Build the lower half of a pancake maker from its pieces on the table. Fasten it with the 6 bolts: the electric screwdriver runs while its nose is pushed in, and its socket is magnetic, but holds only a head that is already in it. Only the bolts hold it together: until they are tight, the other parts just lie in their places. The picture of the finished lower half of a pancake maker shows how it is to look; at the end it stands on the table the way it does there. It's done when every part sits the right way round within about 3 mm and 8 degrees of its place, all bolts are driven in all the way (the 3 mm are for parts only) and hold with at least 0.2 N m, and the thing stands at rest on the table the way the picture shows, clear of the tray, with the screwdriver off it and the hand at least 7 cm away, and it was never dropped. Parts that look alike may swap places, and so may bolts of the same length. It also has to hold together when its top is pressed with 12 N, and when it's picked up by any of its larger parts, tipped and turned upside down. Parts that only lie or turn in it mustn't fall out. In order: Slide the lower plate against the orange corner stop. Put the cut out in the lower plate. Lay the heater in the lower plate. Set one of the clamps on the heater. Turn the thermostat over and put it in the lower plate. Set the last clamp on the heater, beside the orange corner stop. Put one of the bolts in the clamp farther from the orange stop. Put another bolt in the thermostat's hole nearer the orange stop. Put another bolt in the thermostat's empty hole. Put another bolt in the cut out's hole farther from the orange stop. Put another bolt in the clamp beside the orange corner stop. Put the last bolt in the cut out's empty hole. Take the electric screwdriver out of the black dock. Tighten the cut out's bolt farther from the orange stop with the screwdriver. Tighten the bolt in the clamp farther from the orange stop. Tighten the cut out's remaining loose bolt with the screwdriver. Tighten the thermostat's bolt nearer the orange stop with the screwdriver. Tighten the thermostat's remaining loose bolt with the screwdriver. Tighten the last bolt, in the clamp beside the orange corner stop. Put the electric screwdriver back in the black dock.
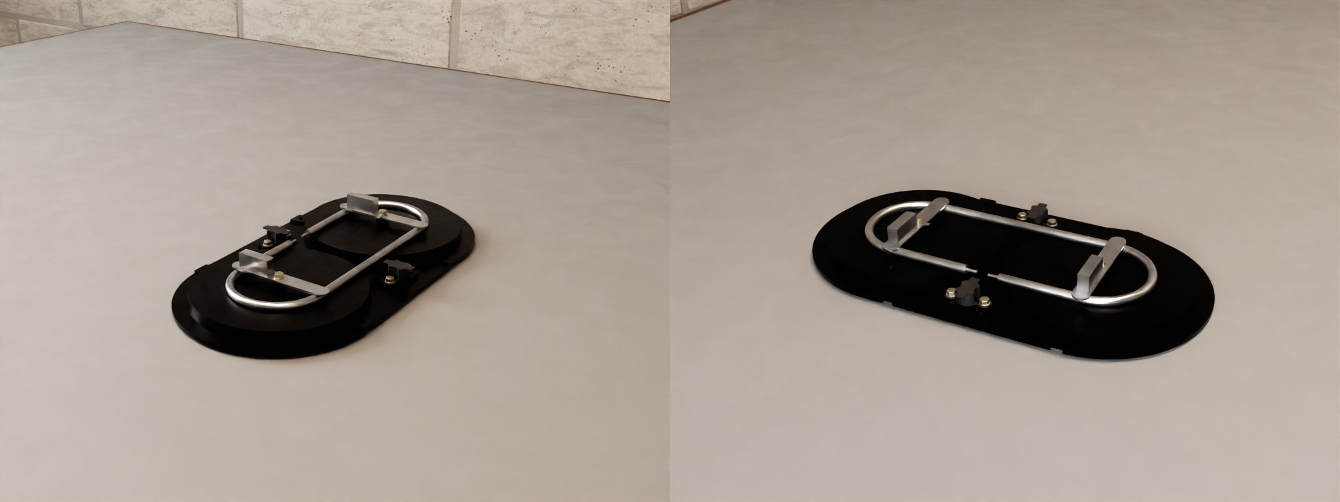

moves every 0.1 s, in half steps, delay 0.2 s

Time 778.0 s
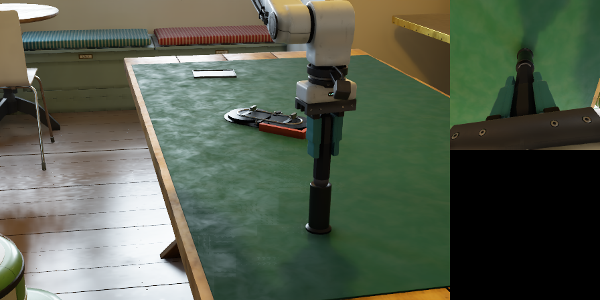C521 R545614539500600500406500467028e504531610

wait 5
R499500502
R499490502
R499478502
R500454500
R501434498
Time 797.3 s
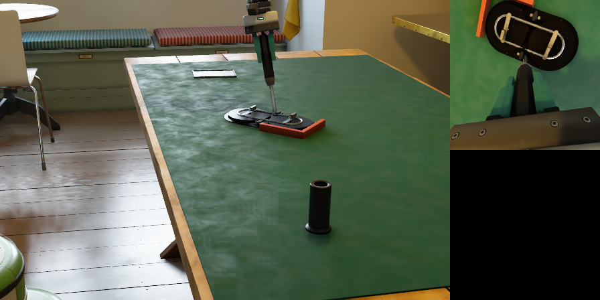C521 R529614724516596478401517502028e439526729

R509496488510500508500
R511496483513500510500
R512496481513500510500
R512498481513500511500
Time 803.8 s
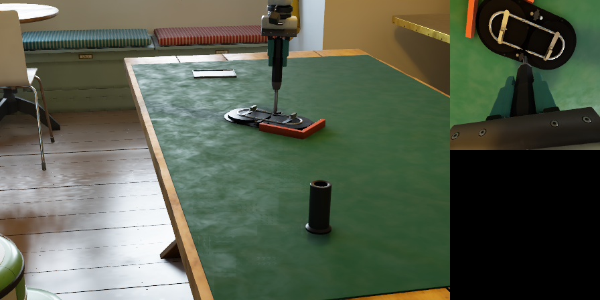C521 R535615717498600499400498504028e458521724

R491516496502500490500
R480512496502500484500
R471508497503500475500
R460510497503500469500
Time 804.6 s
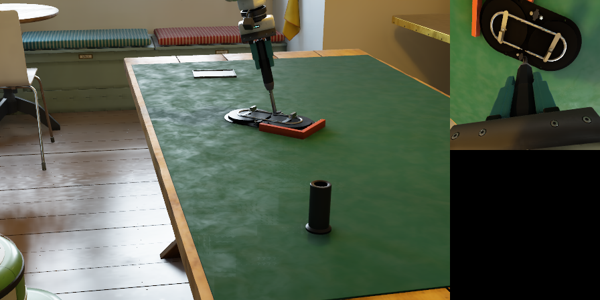C521 R525615715529596503404529505028e429528729

R482496497501500487500
R495482496499496502500
R506466496499490513500
R517458496495480524500
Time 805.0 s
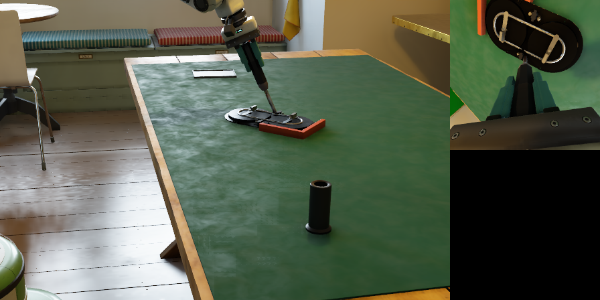C521 R521615715539592504408539504028e419532728

R521458495491470535500e591456510
R515464495489464539500
R501474498488464536500
R481486504489468528500
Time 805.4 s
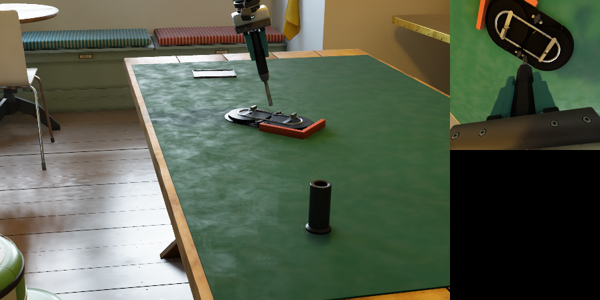C521 R524608714520598505403521488028e430525730

R468494505492476521500
R464498503496486511500
R469502503
R478502500
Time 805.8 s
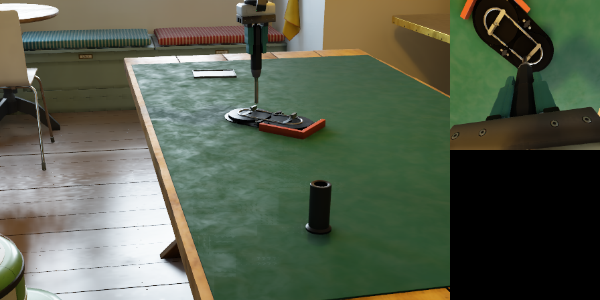C521 R519605714501600500406501467028e438520730

hold
R498498499
hold
hold
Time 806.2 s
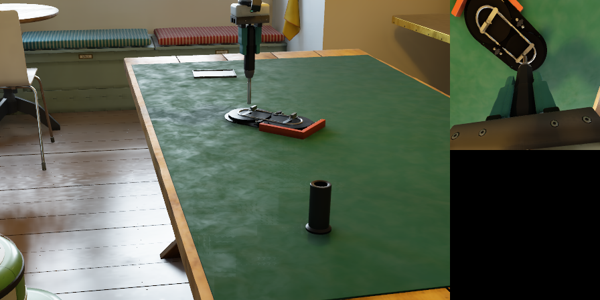C521 R516606714501600499406500466028e435520731

hold
hold
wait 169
R502500490507500503500
R505506470520500504500
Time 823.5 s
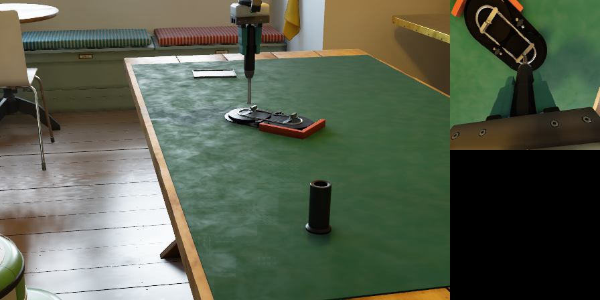C521 R516606714501600499406500467028e435520731

R510514446535500505500e556516483
R512522430545500505500
R510524435542500503500
R506516462525500501500
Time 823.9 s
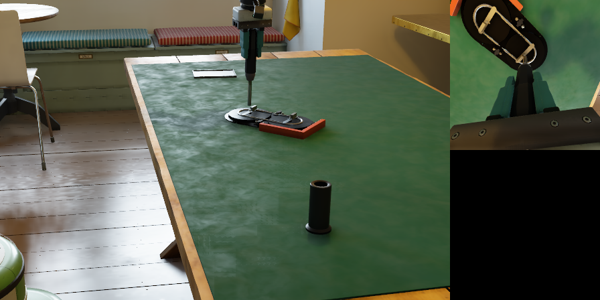C521 R517607709498599513406503467028e442522729

R501508486
R499504497
R499502502
R500498506
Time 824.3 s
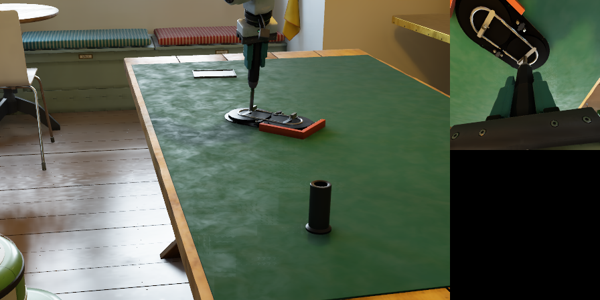C521 R519612700497595532406508467028e453526725

R500498506
R498498506498500499500
R498498506
R498496506498500499500
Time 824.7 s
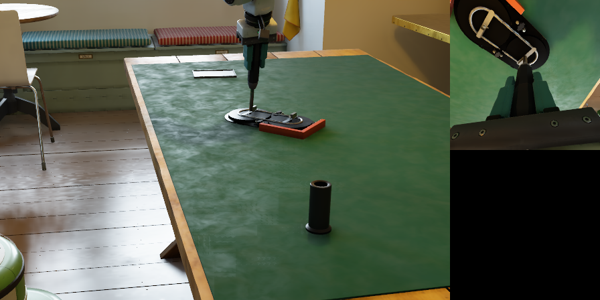C521 R519612701496595532406507468028e453525725

R498496510494500500500
R497492518486500499500
R497492525482500497500
R496492526480500496500
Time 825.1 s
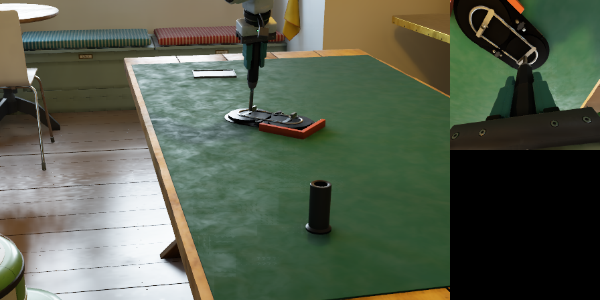C521 R518611703497596528406506467028e449524726

R496494526479500498500
R498494527479500498500
R498496527480500496500
R496496526480500496500
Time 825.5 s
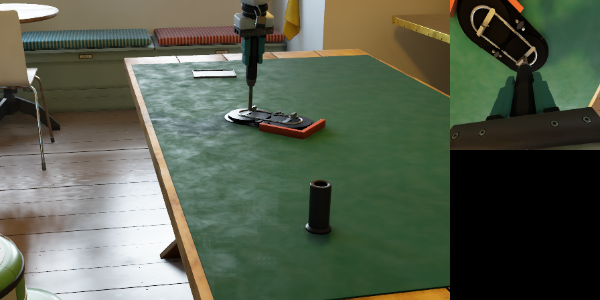C521 R518610708498599513406503466028e442523729

R496498520484500498500
R499500508492500499500
hold
hold
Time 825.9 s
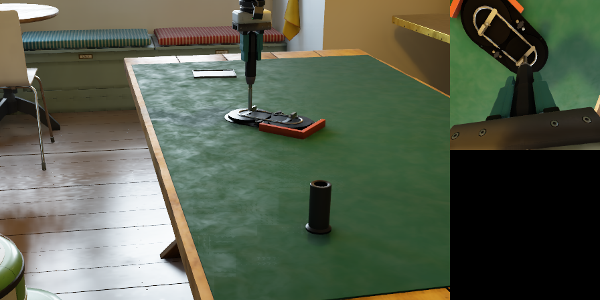C521 R517610713500600500406500466028e438522730

hold
R500500500
hold
hold
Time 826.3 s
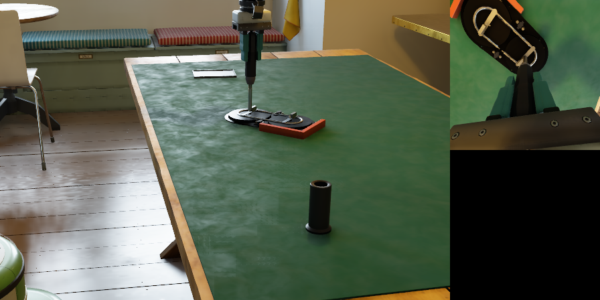C521 R517610713500600500406500466028e438522730

hold
hold
hold
R500498500
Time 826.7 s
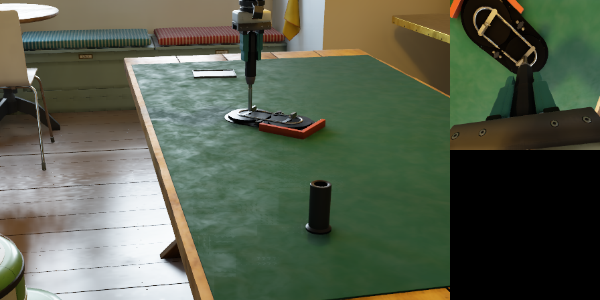C521 R517610713500600500406500466028e438522730

R499494502
R499490502
R499484504
R498482506
